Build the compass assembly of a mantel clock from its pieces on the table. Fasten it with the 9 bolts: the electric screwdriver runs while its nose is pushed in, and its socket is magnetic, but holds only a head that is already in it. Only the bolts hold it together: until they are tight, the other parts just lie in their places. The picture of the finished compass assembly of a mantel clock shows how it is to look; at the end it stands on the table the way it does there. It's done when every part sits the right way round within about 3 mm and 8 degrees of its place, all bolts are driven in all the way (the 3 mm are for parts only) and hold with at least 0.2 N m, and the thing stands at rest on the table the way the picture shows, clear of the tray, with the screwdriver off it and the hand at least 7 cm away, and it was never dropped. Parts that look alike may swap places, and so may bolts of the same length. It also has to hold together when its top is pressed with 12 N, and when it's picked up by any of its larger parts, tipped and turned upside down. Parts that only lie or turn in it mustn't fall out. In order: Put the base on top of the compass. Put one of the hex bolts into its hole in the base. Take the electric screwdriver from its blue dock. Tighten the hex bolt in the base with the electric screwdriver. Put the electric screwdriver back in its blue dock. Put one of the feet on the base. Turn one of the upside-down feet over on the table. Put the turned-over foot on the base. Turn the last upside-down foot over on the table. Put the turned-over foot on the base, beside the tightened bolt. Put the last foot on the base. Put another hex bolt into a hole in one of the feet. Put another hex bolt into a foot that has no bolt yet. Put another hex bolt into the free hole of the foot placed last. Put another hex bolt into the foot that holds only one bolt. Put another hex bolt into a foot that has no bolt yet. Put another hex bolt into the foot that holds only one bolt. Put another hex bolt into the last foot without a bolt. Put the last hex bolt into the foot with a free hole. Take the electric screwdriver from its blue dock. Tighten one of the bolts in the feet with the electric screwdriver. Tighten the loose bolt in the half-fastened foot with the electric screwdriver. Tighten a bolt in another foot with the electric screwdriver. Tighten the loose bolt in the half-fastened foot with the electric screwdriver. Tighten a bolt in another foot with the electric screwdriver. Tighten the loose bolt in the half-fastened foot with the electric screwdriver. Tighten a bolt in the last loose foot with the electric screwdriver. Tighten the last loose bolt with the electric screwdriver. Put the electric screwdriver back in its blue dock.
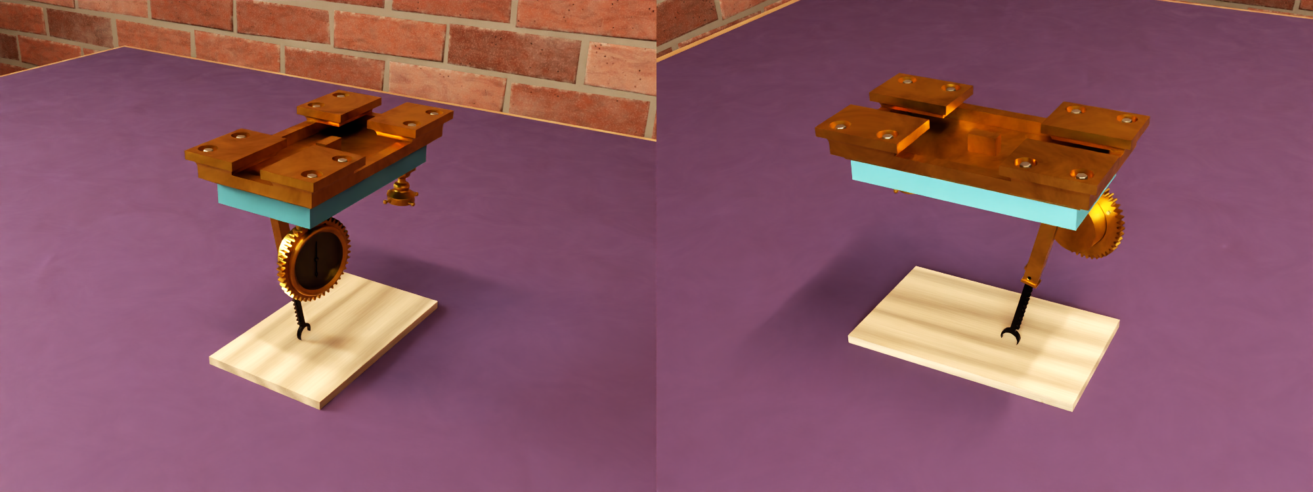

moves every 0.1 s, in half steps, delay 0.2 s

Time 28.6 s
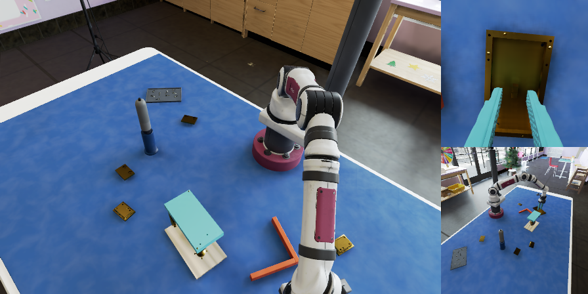C547 R536673281500600499520499402031

R500516500
R500510500
R500506500
hold
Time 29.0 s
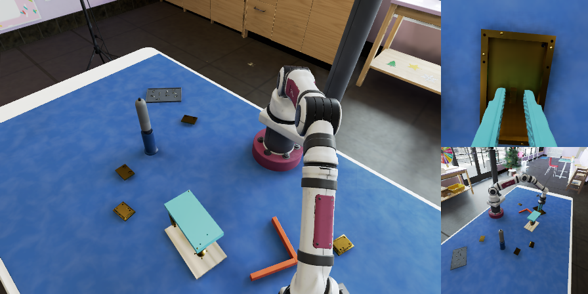C547 R536677281500600499520499402024

hold
R500500500500500500476
hold
hold
hold
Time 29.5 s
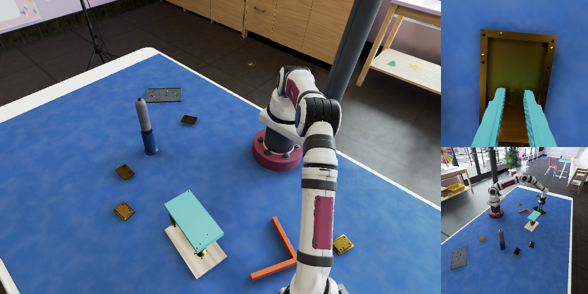C547 R536677281500600499520499402021

hold
hold
hold
hold
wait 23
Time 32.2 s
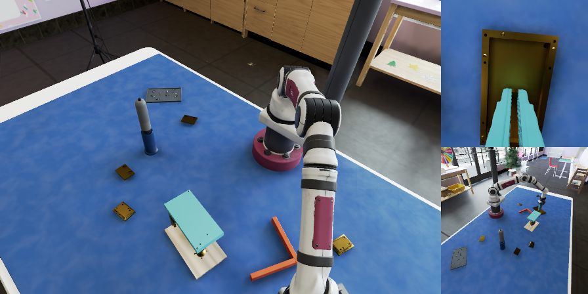C547 R536677281500600499520499402007

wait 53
R500498500
R500492500
R498480499
R497464501500498500500
R494446506500494500500
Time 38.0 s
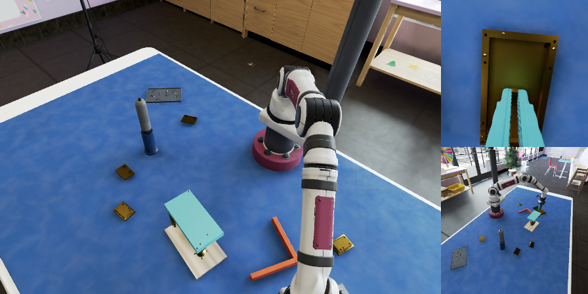C547 R536677281500600499520499402007

R486432515500490500500
R479422527500484500500
R473416540500478500500
R471414550502472501500
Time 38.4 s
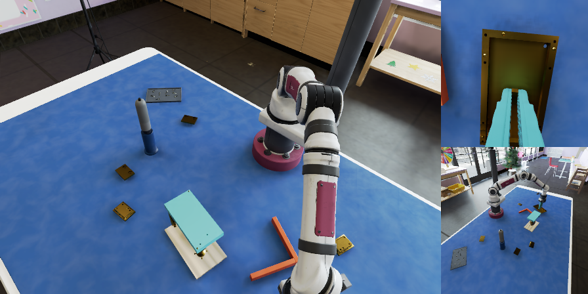C547 R534666283500600498526498403007

R470412556502470501500
R469414561502468501500
R469420565502466501500
R468430567502462501500
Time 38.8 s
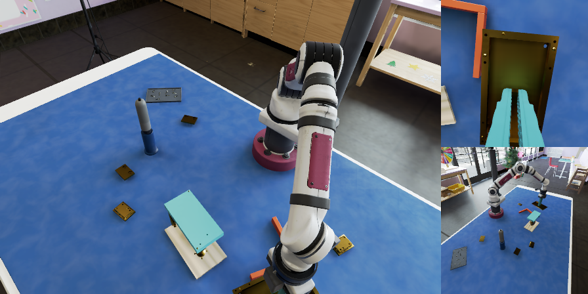C547 R528648294500600498545498411007

R467442569503458499500
R464456572503452499500
R464470577502448501500
R459482581502440501500
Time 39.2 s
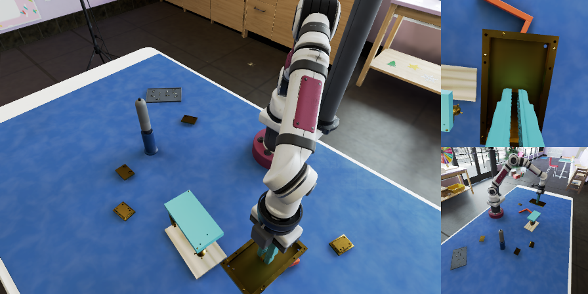C547 R521635308500600498569498427007

R454492582502434501500
R451500578502428501500
R451506571502422501500
R448510564502418501500
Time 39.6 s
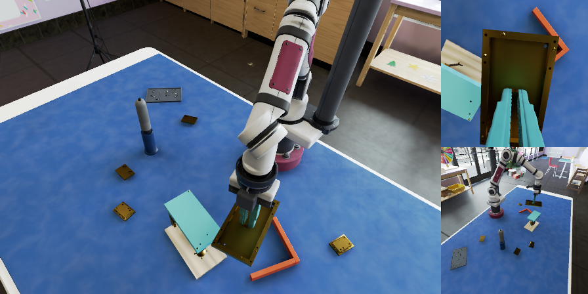C547 R512633325500600497593499464007

R445514558502416501500
R444514552502418501500
R446516544501426503500
R456514534501442503500
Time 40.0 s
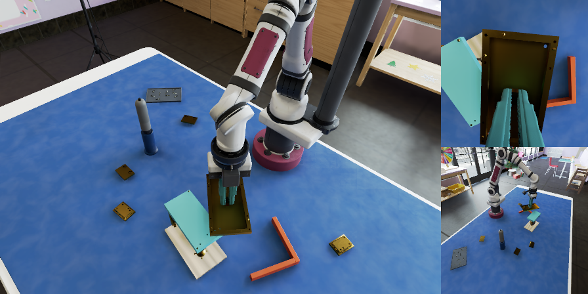C547 R502636338501600498597500523007

R468510525502460501500
R482504514502476501500
R491500506
hold
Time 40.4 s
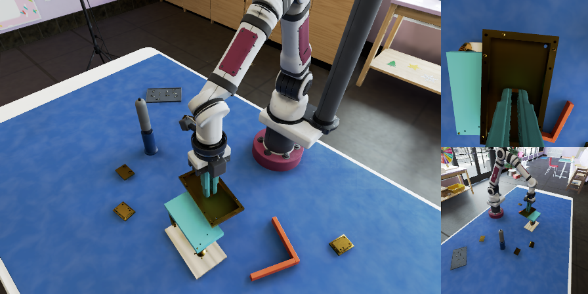C547 R493639345501600499582500558007

hold
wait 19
R498498499
R495498492
R492500486
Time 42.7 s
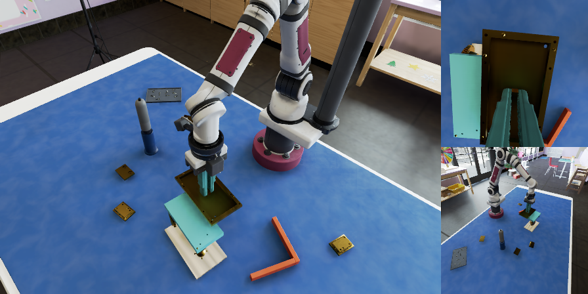C547 R493639345500600499581501559007

R485502474
R478502463
R474502458
R474500458497498501500
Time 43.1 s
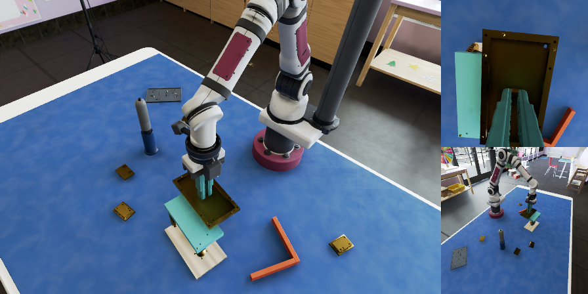C547 R490640341500600499581500559007

R478502463
R482504468
R489506479
R495506490
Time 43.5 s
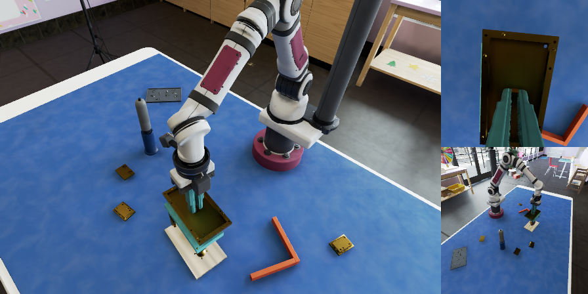C547 R486641333500600498580501560007

R498504496
R500502500
R500502500
R501502498
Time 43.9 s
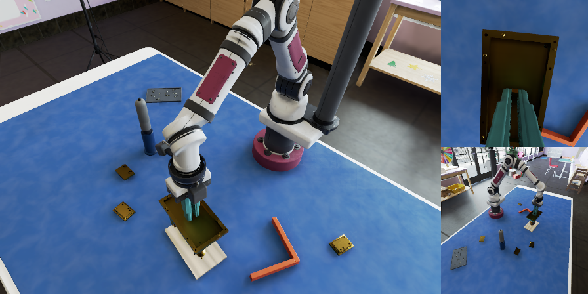C547 R485643331500600499580501560007

hold
hold
hold
hold
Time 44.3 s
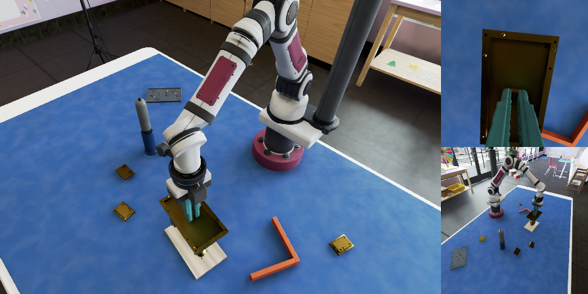C547 R485643331500600499580501560007

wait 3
R499494497
R501492498
hold
R502494501
hold
R499500502
R498504499
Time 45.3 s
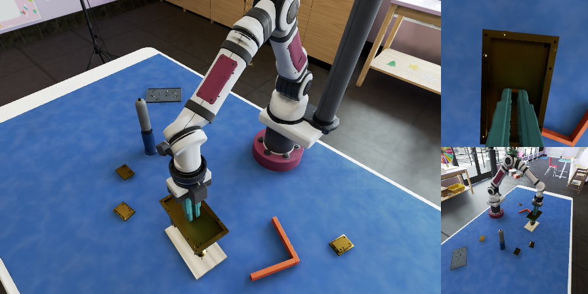C547 R485643331500600498580501560007

R500504500
R501502498
hold
hold
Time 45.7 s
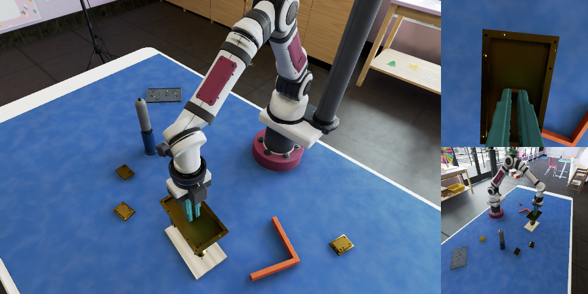C547 R485643331500600499580501560007

hold
hold
hold
R500500500
R500496500
R500494500
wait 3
R500498500
R502502501
R502504501
hold
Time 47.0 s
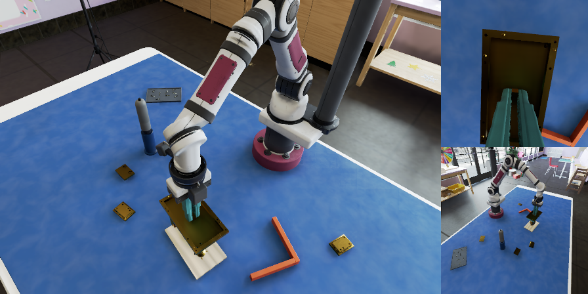C547 R485643331500600498580501560007

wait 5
R503500499
R503496499
hold
hold
R500496500
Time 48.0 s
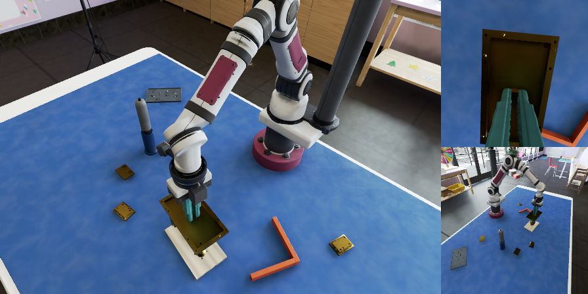C547 R485643331500600498580501560007

hold
R499498502
R500502500
hold
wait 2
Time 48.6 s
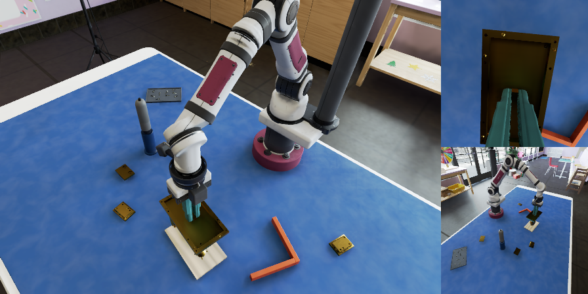C547 R485643331500600498580501560007

hold
hold
hold
hold
R500498500
R500494500
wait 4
R502500501
R500502500
R500502500
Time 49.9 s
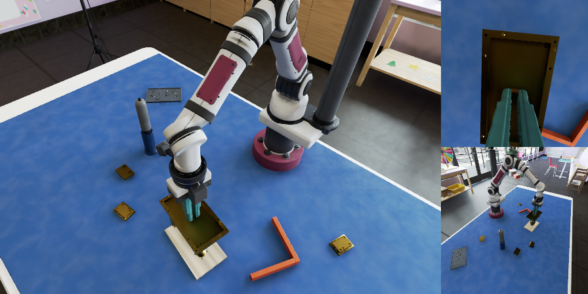C547 R485643331500600498580501560007

hold
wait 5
R500498500
R499494502
hold
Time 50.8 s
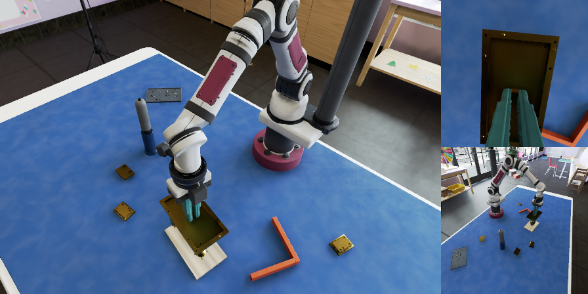C547 R485643331500600498580501560007

hold
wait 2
R497500501
R497502501
hold
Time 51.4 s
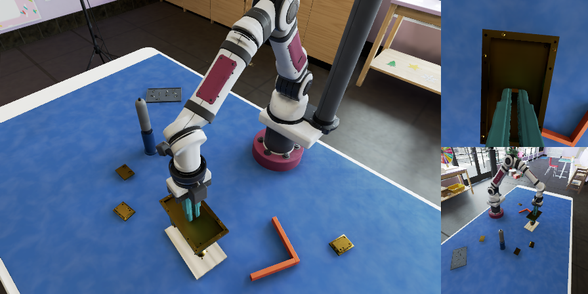C547 R485643331500600498580501560007

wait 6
R497496501
R497494501
R497492501
hold
hold
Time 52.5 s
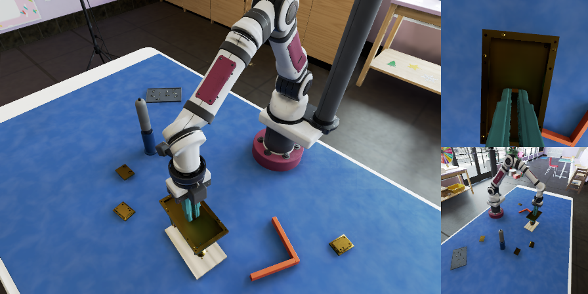C547 R485643331500600498580501560007

R499498502
R500502500
R501504498
hold
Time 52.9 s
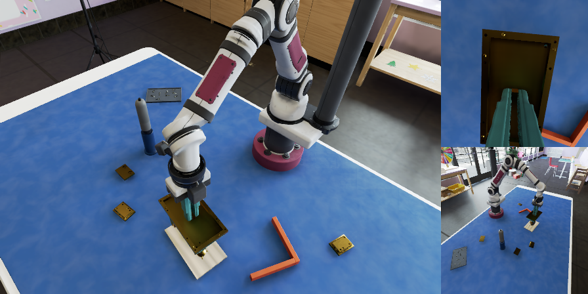C547 R484643331500600498580501560007

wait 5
R501502498
R501496498
R501494498
R503494499
hold
hold
R500498500
R500502500
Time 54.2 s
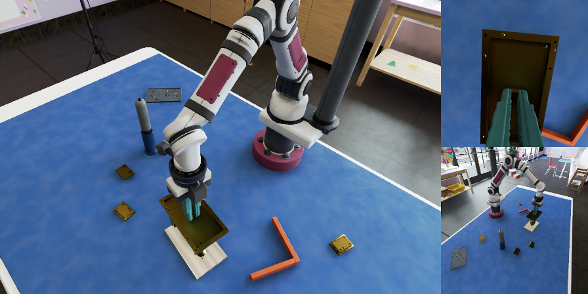C547 R485643331500600498580501560007

R500502500
R500500500
hold
hold
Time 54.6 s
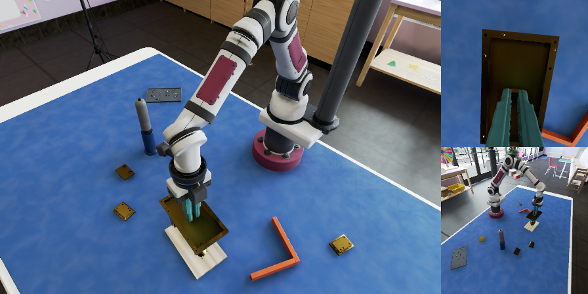C547 R485643331500600498580501560007

hold
hold
R500500500500500500519
hold
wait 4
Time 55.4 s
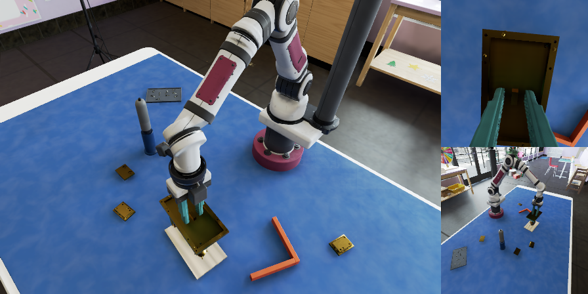C547 R485643331500600498580501560026

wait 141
R500496500
R498488499
R497476505500506500500
R497466517500514500500
R493464538500526500500
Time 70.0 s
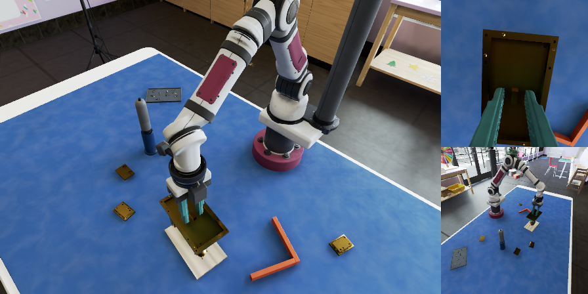C547 R485642331500600498580501560026

R487466558500540500540
R481474580500554500540
R476482598503564499540
R474486606503568499536
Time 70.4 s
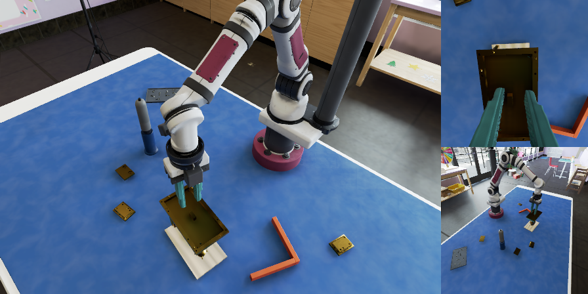C547 R483635340500600497592502540036

R473488608503570499500
R472490605503570499500
R471490602503570499500
R473492603503570499500
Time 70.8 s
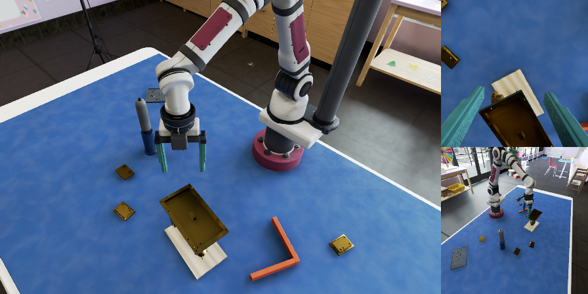C547 R477632361499600497600501492080

R475496605503570499500
R477500606504570500500
R478502604504570500500
R477504606503570499500
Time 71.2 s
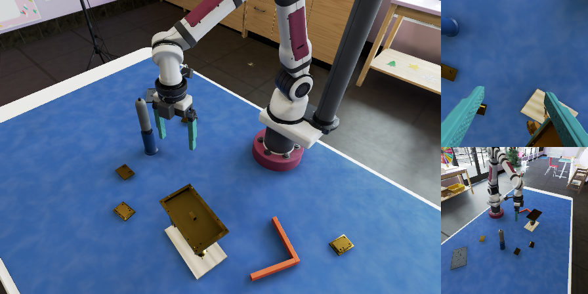C547 R471630382499600497584500445080

R474508606503570499500
R474512606503570499500
R474514606504570500500
R477516606504570500500
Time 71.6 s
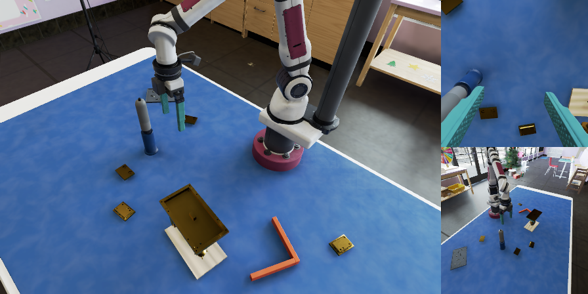C547 R466631403498600498547499412080

R478520604503570499500
R477522606503570499500
R475524605503570499500
R471524602504570500500
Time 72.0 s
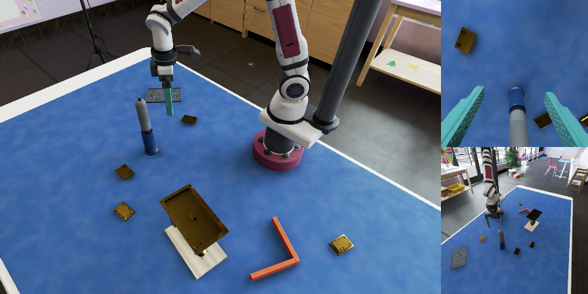C547 R460635425498600498499498400080

R468524600504568500500
R468526600503568502500
R473530601502566501500
R474530602502566501500
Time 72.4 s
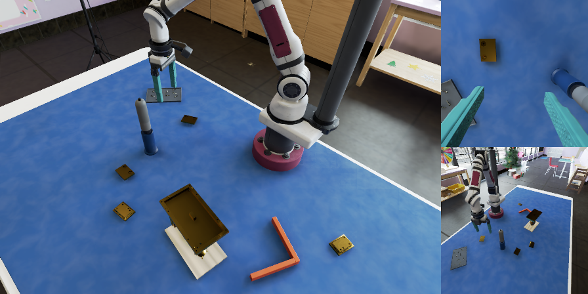C547 R454639446499600500451499413080

R476530603503566499500
R476530603504564500500
R476532603503564502500
R476532596503560502500
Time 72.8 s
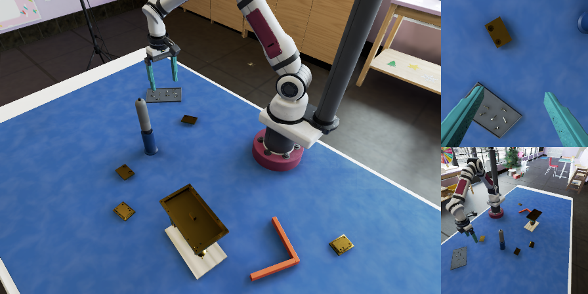C547 R448645467500600500417500445080

R478532585503554502500
R482526562502540501500
R488516542502528501500
R492508524503516502500
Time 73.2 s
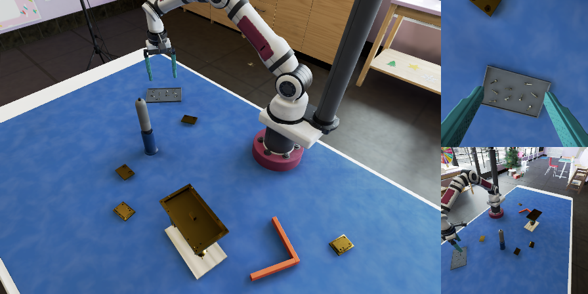C547 R444652486500600500402500482080

hold
hold
hold
hold
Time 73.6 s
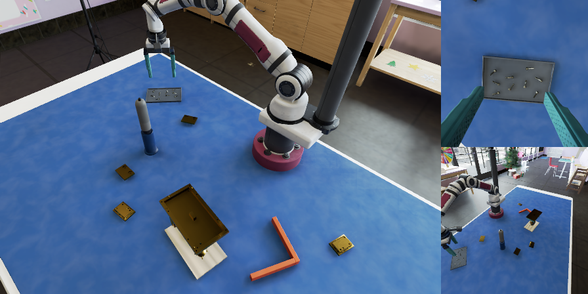C547 R443653490499600501400499492080

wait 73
R503506499500506500500
R507516500500516500460
R515530498498534499460
R523544493498552499460
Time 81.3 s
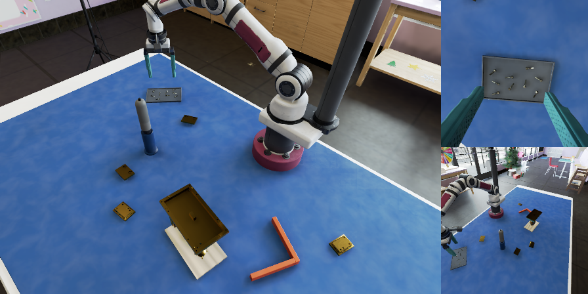C547 R443654490499600501400499494080

R528556494500564500460
R529564495500570500460
R528562496500564500472
R524552496500548500500
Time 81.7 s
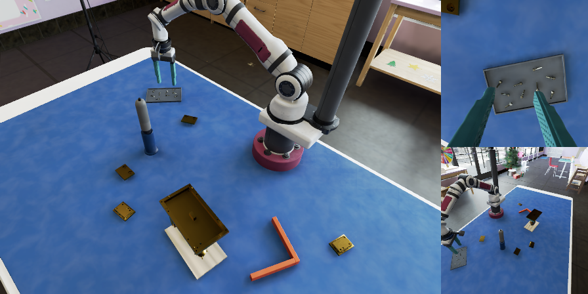C547 R448664489499600501406499533039

R515536498500528500500
R507522500500512500500
R502510501500504500500
R500504500
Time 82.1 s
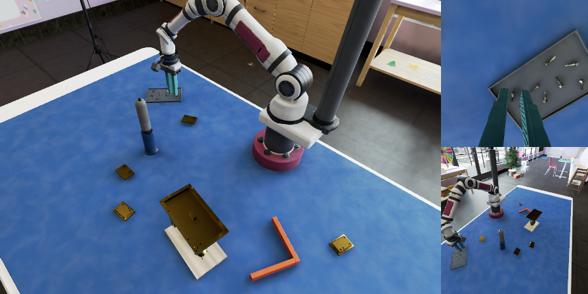C547 R452674489500600500420500560016

hold
hold
hold
hold
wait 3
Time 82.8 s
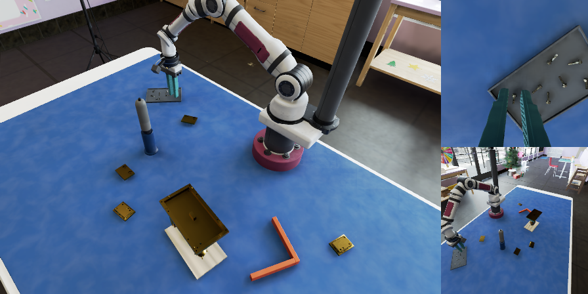C547 R452674489500600500420499560016

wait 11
R500504500
R498508499
R499512497
R499512497
R501510498
R500508500
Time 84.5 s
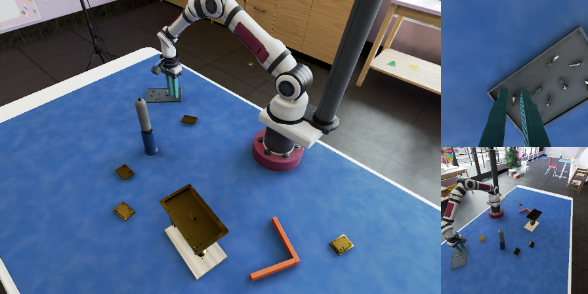C547 R452676489500600500420500560016

R502506501
hold
hold
R500500500500500500484
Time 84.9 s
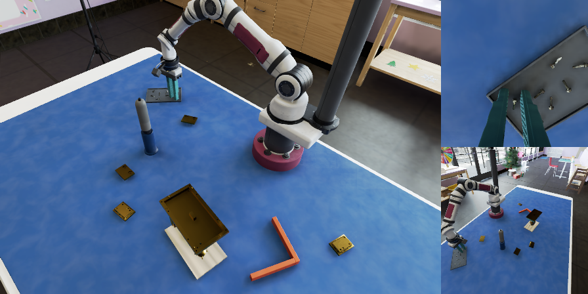C547 R452678489500600500420499560016

hold
hold
hold
hold
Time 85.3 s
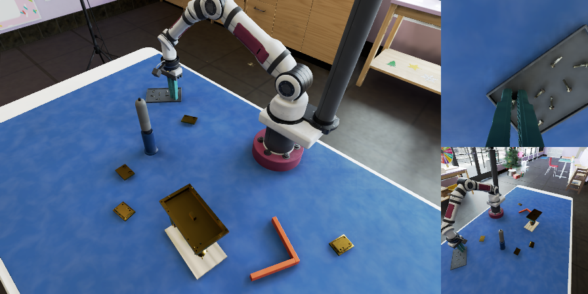C547 R452678489500600500420499560006

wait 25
R500498500
R500492500
R501482498501496498500
R503470492500484496500
R507460481501468491500
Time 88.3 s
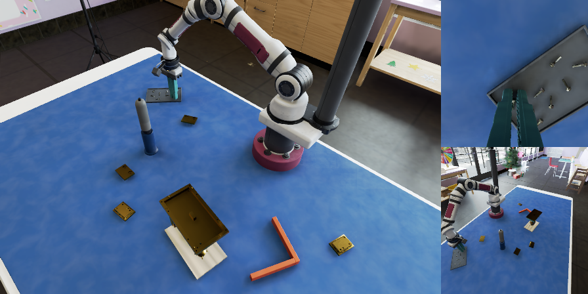C547 R452676488500600501420499559006

R516452467502450485500
R520446456503436480500
R523444444503424476500
R524446435504418474500
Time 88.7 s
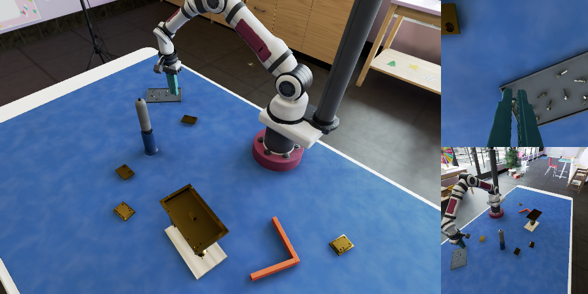C547 R455666482508600504405506530006

R525448430505418473500
R526450429506418471500
R525450426506418471500
R523452425506418471500
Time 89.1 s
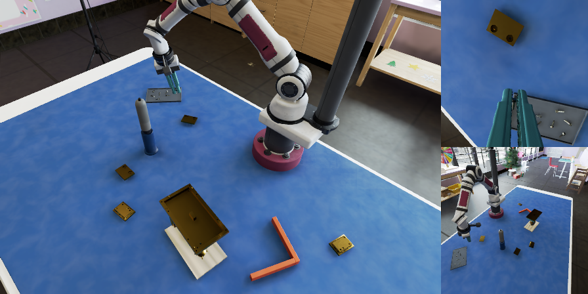C547 R460656468519597518406523473006

R524456423509420470500
R525458422511420471500
R525460419511422471500
R524460416512422470500
